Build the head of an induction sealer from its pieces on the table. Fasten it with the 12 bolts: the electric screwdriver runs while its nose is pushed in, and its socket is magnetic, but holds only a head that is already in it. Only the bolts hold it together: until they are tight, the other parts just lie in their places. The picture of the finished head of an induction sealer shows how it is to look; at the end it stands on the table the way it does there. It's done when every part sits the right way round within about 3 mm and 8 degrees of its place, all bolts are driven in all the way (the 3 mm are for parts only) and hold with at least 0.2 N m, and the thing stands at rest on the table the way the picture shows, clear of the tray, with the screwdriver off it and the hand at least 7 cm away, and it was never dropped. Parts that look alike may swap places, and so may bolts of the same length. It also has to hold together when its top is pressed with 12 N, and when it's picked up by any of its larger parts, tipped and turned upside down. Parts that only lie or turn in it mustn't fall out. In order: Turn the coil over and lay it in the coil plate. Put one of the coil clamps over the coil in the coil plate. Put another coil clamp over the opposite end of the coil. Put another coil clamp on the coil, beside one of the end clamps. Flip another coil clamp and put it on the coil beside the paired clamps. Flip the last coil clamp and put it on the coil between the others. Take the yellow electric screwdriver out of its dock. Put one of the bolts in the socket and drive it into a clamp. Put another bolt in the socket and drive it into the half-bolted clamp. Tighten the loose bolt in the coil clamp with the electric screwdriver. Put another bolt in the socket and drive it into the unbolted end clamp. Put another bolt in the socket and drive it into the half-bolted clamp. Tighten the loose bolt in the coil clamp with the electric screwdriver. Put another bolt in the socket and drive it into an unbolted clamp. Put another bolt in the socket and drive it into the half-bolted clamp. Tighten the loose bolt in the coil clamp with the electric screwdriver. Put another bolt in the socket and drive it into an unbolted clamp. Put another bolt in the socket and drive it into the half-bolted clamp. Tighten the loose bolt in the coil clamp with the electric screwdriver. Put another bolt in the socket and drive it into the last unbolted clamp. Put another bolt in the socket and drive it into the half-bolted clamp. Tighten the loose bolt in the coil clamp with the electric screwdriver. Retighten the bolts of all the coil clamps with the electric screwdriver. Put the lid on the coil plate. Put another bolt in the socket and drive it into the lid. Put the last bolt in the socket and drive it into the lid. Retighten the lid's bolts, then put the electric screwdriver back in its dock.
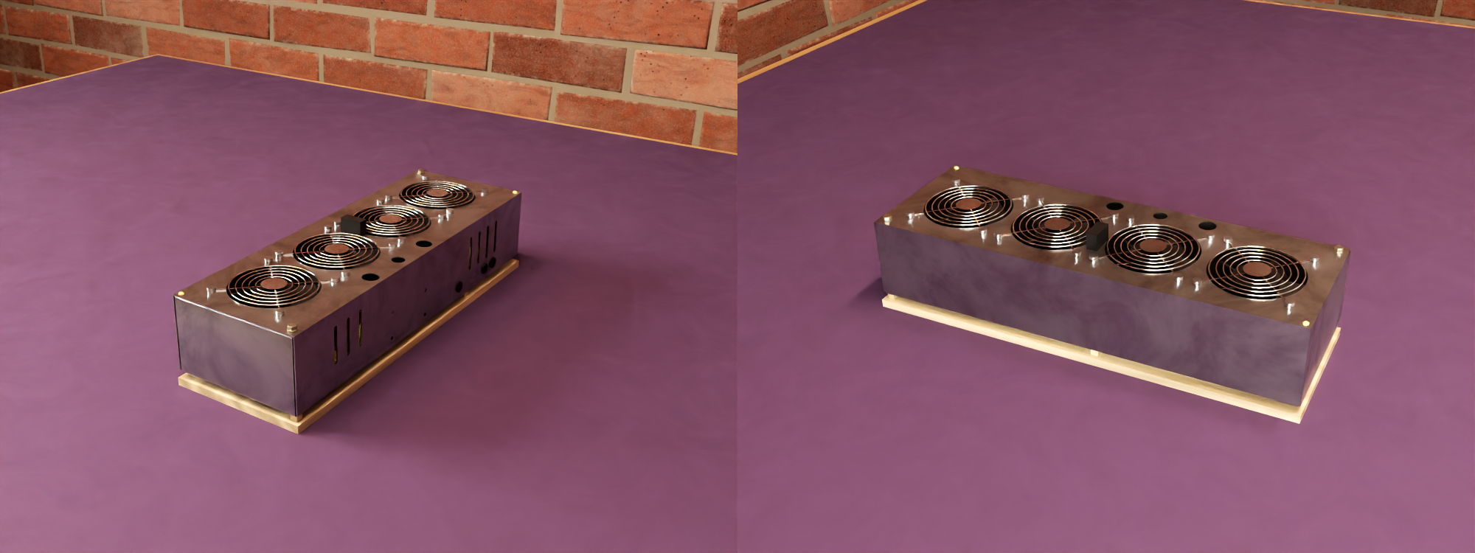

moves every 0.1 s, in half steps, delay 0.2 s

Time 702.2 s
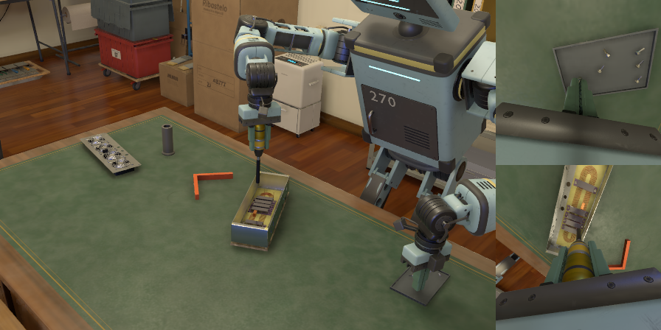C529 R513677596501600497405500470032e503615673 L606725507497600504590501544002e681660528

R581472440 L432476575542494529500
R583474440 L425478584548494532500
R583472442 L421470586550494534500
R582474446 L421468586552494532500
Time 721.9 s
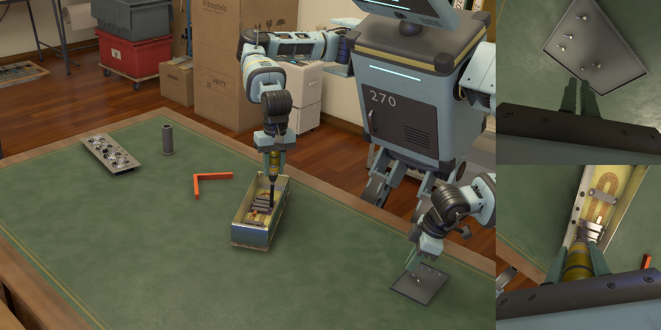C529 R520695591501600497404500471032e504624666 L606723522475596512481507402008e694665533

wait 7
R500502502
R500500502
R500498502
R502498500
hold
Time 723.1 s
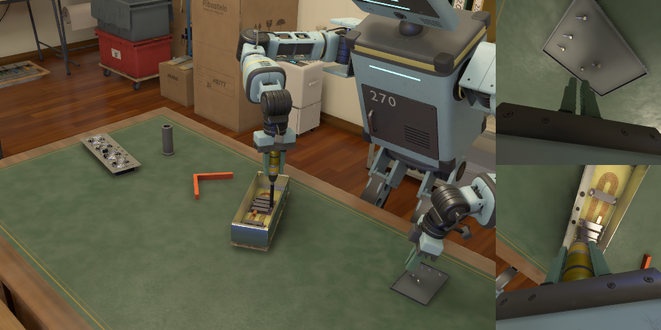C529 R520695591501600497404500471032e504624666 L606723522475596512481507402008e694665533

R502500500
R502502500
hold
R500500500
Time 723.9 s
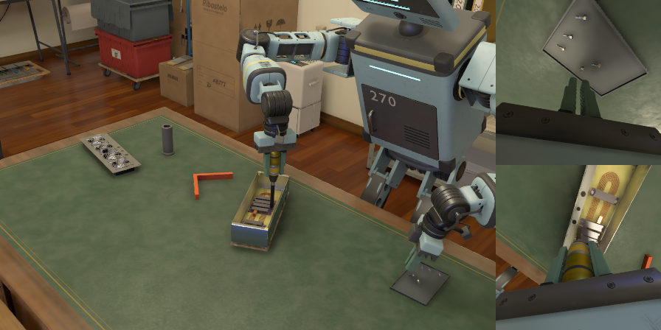C529 R521695591501600497404500471032e504624666 L606723522475596512481507402008e694665533

hold
hold
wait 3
R500500498
R498500494
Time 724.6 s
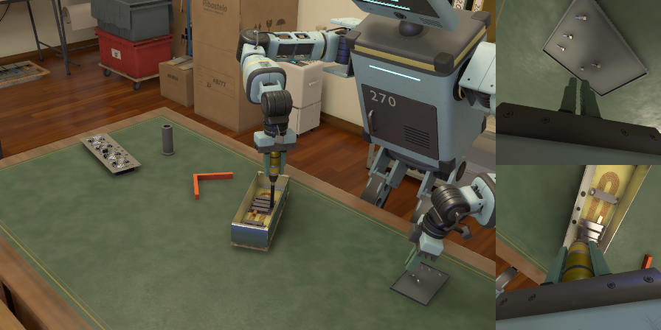C529 R521695591501600497404500471032e504624666 L606723522475596512481507402008e694665533

R499500492
hold
hold
R500496500
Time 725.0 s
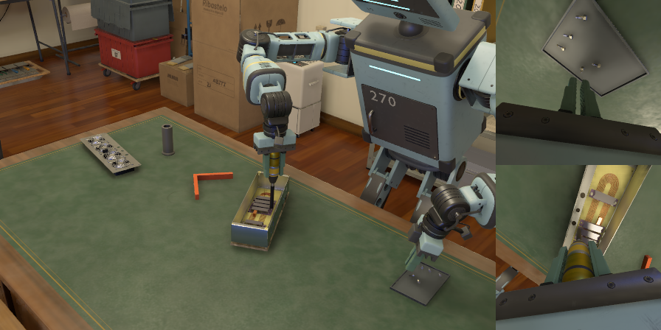C529 R520696590501600498404500471032e505625665 L606723522475596512481507402008e694665533

hold
R500500502e500494502
R500502502
R500502500
R500502500
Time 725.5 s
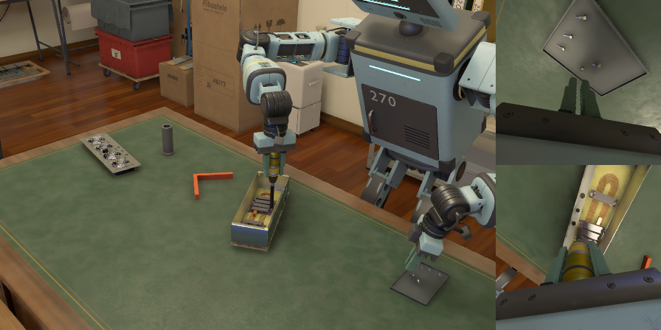C529 R520696590501600497404500471032e505624665 L606723522475596512481507402008e694665533

R500500504
R500500504
R498500500
hold
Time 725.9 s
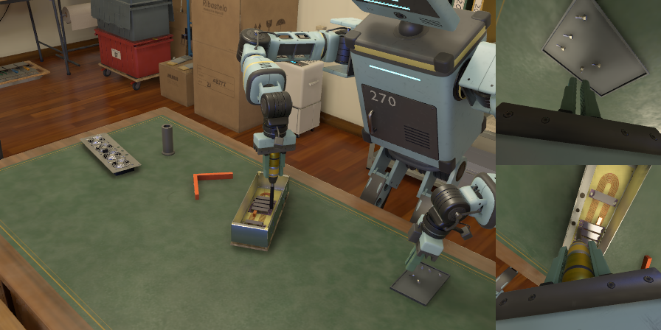C529 R520696590501600497404500471032e505624665 L606723522475596512481507402008e694665533

R500500502
hold
hold
R500502500
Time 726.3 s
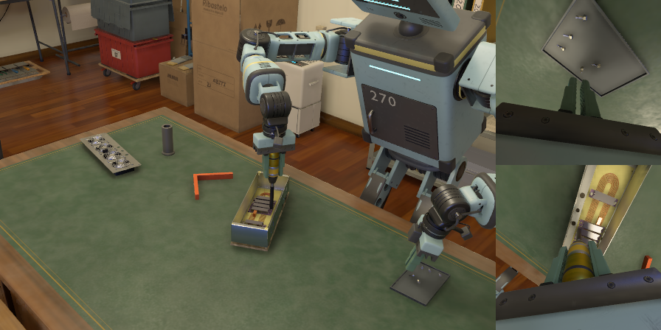C529 R520696590501600497404500471032e504624665 L606723522475596512481507402008e694665533

hold
hold
hold
hold
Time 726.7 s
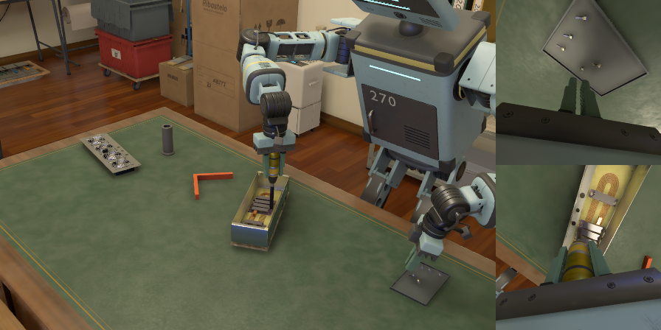C529 R520696590501600497404500471032e504624665 L606723522475596512481507402008e694665533

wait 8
R500504500
R500508500
R500512500
hold
R500510500
R500508500
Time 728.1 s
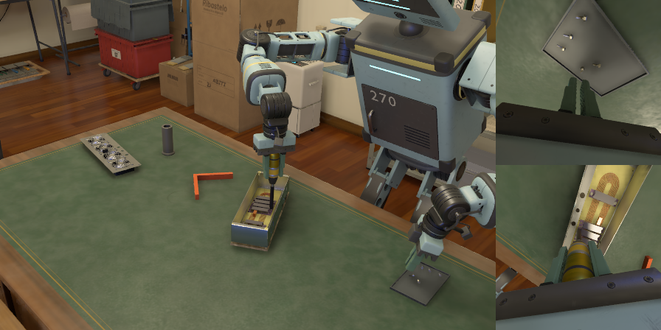C529 R520697590501600497404500471032e505625665 L606723522475596512481507402008e694665533

hold
hold
hold
hold
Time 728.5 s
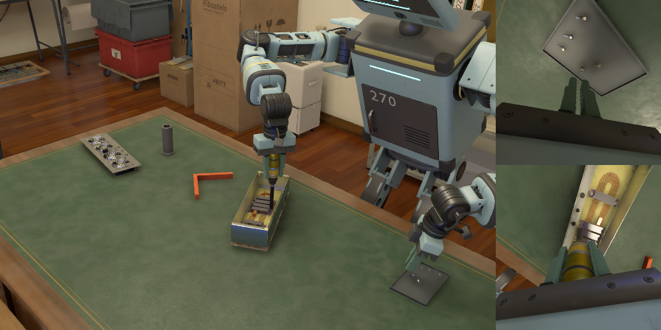C529 R520697590501600497404500471032e505625665 L606723522475596512481507402008e694665533

hold
hold
hold
hold
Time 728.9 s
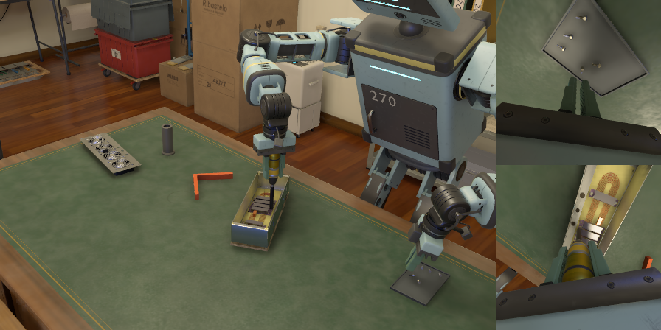C529 R520697590501600497404500471032e505625665 L606723522475596512481507402008e694665533

hold
hold
R500502500
R500498502
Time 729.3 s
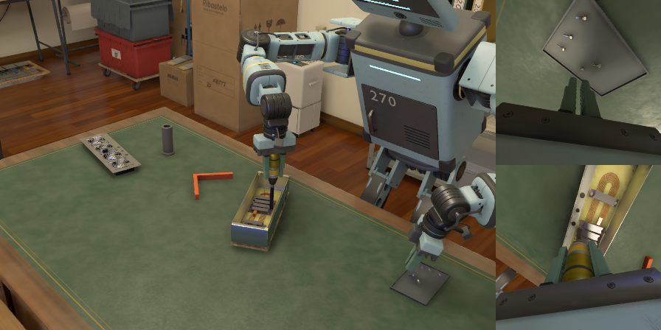C529 R520697590501600497404500471032e505625665 L606723522475596512481507402008e694665533

hold
hold
hold
hold
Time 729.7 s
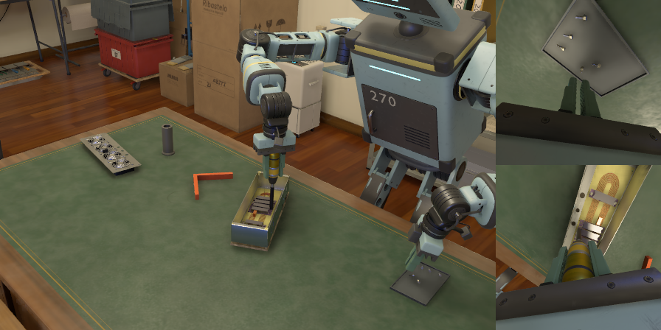C529 R520697590501600497404500471032e504625665 L606723522475596512481507402008e694665533

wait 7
R500500500
R500498498
R500494498
R500488498
R500486500
hold
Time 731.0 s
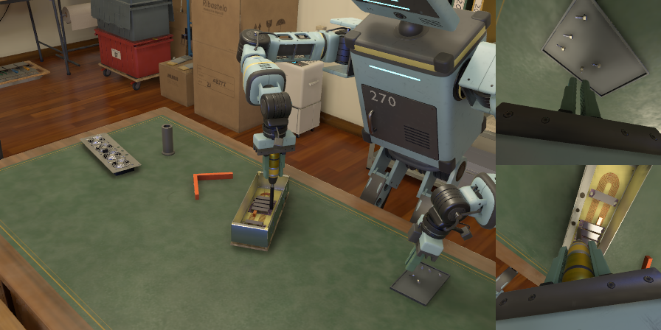C529 R520696590501600498404500471032e505624665 L606723522475596512481507402008e694665533

hold
hold
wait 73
R500492500 L502504500496500496503
R502478500 L508510499491502485500
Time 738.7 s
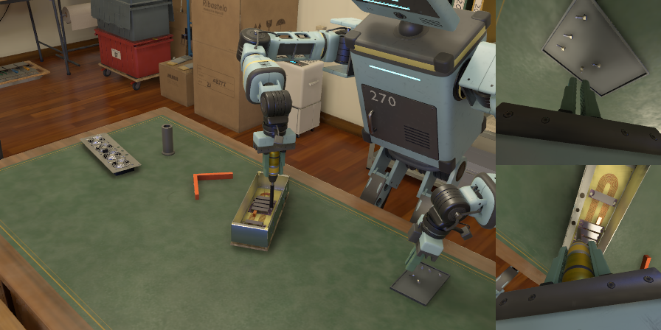C529 R520695590501600497404500471032e505624665 L606723522475596512481507402008e694665533

R502458500 L514518497488504475500
R500440500 L516526495485504467500
R500436500 L514526495486502469500
R500446500 L508522499491502481500
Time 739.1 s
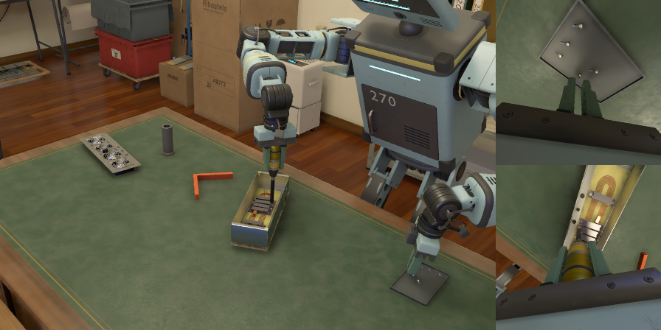C529 R521687590501600497404500471032e505620666 L609727521491600504479502402011e689667532

R500464502 L504516500496500494496e490500497
Re502486502 L502508500
R500496500
hold
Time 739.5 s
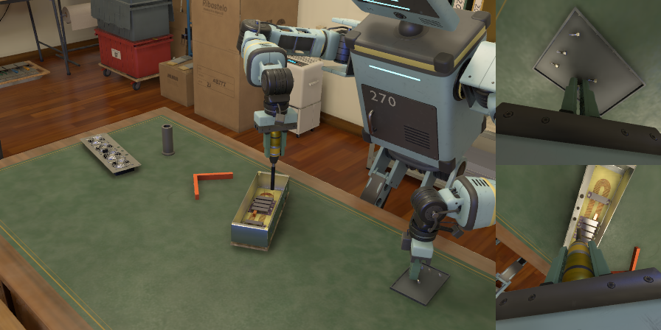C529 R520679590501600497404500471032e505616667 L610730521500600500479500402007e686667532

L500500500500500500497
L502498500
L508496503
L516494503
